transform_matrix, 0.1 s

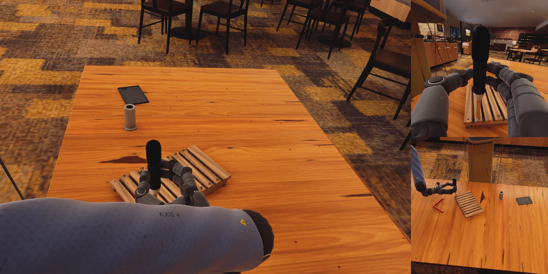R 505 -438 179, -6 100 -1, 100 6 0, 23, tips 0 -23 176, 15 22 178, -15 23 178. Base. Camera 274 -962 708, 46 67 -58, 86 -50 10
matrix: -0.004 0.998 -0.058 0.505 0.009 0.058 0.998 -0.438 1.000 0.004 -0.009 0.179; gripper: 0.023; thumb: 0.000 -0.023 0.176; index: 0.015 0.022 0.178; middle: -0.015 0.023 0.178
base: 0.000 0.000 0.000

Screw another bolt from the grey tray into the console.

matrix: -0.001 0.998 -0.059 0.509 0.008 0.059 0.998 -0.439 1.000 0.001 -0.008 0.180; gripper: 0.008; thumb: 0.000 -0.001 0.167; index: 0.015 0.003 0.171; middle: -0.015 0.006 0.172
